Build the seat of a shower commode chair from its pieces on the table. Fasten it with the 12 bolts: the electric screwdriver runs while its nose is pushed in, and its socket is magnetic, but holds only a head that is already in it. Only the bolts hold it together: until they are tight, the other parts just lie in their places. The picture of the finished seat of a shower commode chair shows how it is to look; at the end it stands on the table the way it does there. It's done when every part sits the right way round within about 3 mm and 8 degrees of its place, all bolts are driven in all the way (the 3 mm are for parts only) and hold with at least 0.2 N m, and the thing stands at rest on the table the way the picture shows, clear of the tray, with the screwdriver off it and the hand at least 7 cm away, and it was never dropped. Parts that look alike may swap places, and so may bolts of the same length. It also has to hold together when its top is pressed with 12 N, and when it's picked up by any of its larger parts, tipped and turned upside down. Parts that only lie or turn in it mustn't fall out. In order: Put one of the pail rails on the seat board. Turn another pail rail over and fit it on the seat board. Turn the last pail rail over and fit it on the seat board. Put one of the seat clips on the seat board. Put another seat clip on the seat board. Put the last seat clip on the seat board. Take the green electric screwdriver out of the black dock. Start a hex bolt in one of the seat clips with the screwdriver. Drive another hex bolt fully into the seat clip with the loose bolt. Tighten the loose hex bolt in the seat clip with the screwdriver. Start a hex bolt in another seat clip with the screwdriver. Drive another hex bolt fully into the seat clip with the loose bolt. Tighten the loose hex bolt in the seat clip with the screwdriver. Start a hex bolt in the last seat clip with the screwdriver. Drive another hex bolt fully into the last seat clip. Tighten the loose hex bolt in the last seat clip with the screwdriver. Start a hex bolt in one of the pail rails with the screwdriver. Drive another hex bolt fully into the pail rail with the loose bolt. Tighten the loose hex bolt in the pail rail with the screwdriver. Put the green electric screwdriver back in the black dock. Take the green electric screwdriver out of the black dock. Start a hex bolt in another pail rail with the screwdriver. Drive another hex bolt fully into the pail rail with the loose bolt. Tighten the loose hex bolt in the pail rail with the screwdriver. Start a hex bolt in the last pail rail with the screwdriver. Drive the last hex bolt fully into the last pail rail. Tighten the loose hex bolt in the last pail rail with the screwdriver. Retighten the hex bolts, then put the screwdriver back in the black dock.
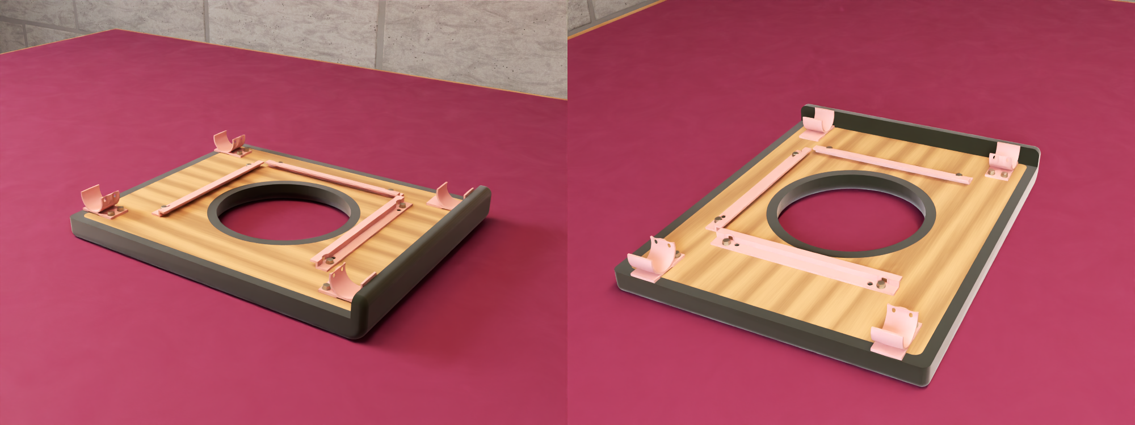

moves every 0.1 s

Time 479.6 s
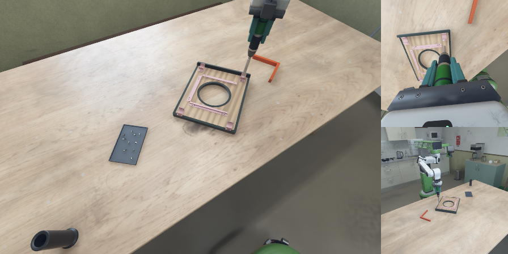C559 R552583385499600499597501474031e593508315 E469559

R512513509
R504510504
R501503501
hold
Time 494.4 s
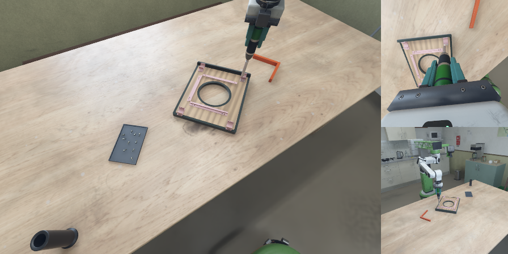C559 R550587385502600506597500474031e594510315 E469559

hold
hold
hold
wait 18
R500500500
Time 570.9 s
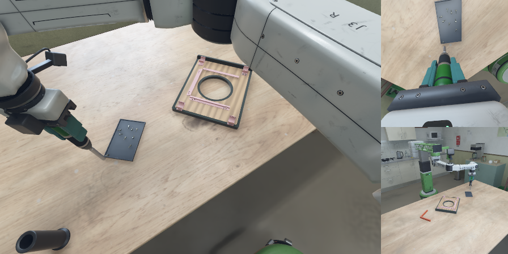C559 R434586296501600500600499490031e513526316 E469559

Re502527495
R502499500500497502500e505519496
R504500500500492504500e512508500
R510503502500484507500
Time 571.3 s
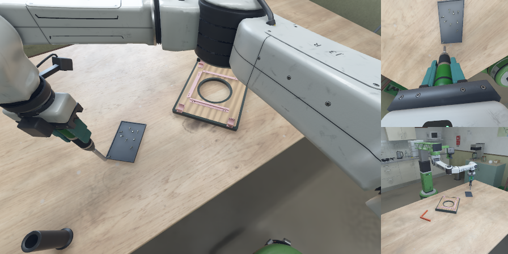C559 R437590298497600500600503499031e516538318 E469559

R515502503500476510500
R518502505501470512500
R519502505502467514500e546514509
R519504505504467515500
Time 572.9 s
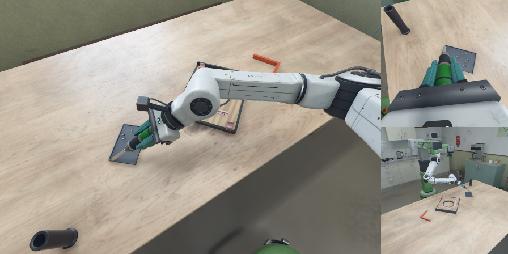C559 R459609304425564487469483594031e584568309 E469559

R513513505521482516500
R510511503518485514500
R507510503515488511500
R504508501511492507500
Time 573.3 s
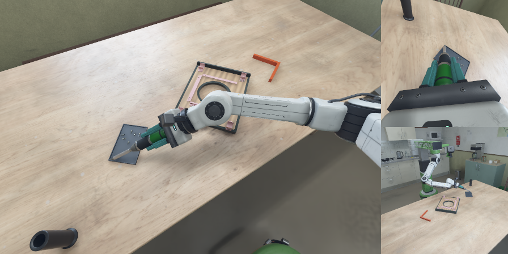C559 R463614305416553485458455578031e593577299 E469559

R502506500506496504500
R500504498
R499503498
R499502499
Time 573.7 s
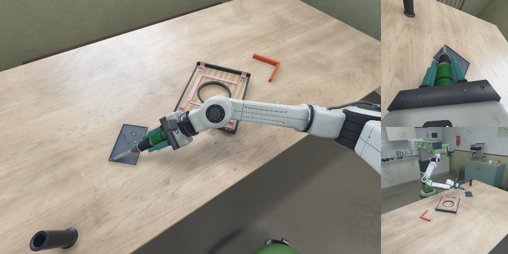C559 R463616305415551486457451576031e593580296 E469559

R498500499
R497499499
R496499499
R495500499499500500500
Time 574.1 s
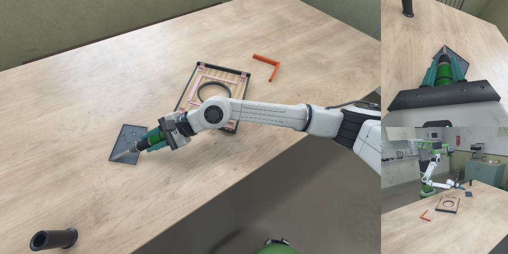C559 R461616305415551486458451576031e592580297 E469559

R495500498497501499500
R497499498493503498500
R498500498486507498500
R498500498479512497500
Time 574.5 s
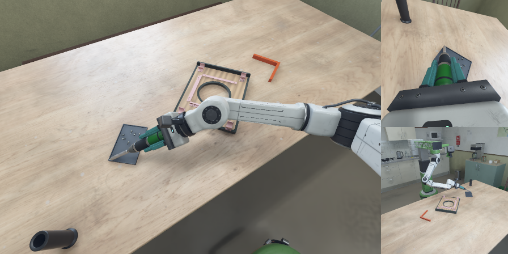C560 R465620306415551486464463586031e596584298 E469559

R499501498473516495500
R499501499469518494500
R499501499467519495500
R499501499467519494500
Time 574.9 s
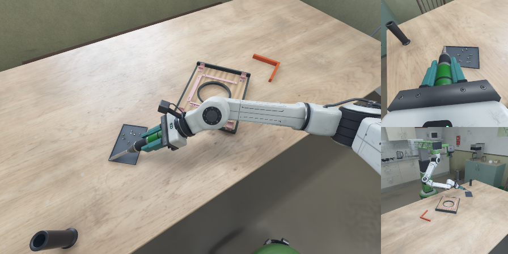C559 R461616305415551487489507599031e591579298 E469559

R498500498467519494500
R498500498467519494500
R499500498467519494500
R499501498467519494500
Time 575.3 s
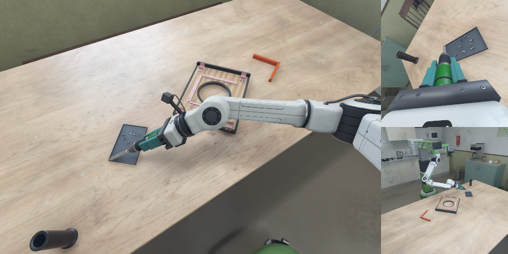C559 R461615305415551487518551584031e591578299 E469559

R499501498467519495500
R499501498467519494500
R498500498467519494500e497500502
R498500498467519494500
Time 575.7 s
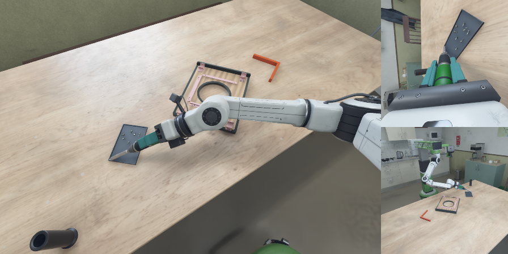C559 R460616305415551488542580543031e591577299 E469559

R499500498467519494500
R499500498469518494500
R498499498472516495500
R498499499477513496500
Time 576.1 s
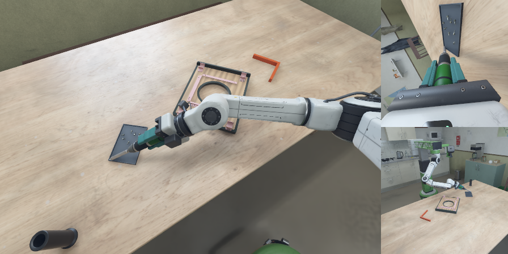C559 R461615305416552488553585495031e591577300 E469559

R498499499484508497500
R499498498491504498500
R501495498496502499500
R500489497499500495500
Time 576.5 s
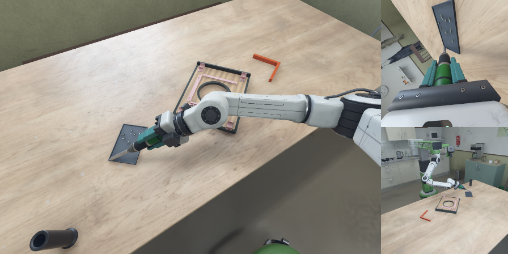C559 R461614305417554488555581482031e591575301 E469559

R494480497501499488500
R484474494503499480500
R473470491504499473500e430429553
R465469490506500468500e407433542
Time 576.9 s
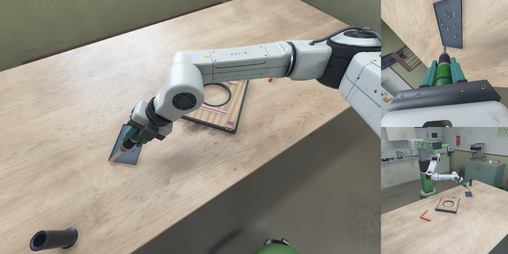C559 R453604302439579490579559487031e574553319 E469559

R461471489506500466500e394446523
R460477488506501466500
R460482488506501467500
R462486489505500471500
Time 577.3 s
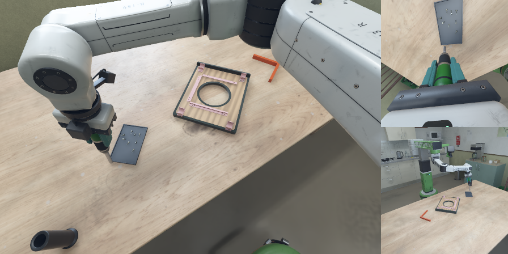C559 R436595297485599498598515490031e528531323 E469559

R472491492503500480500
R483495496502500488500
R492497499
hold
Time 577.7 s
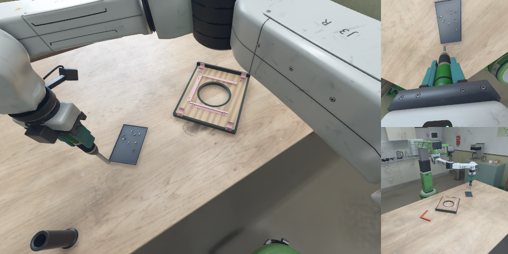C559 R429593295501600500600499490031e508526316 E469559

hold
hold
hold
R501499500
hold
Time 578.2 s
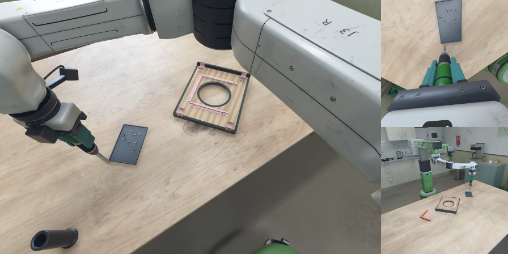C559 R429593295500600500600500490031e508526316 E469559

hold
hold
hold
hold
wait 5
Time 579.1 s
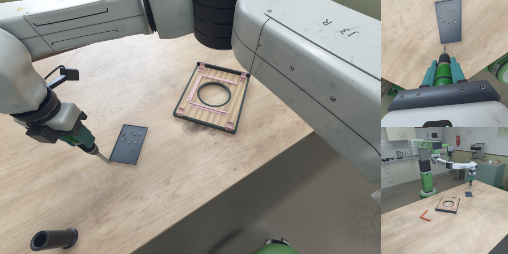C559 R430594295500600500600500490031e508526316 E469559

hold
hold
hold
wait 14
R500497500
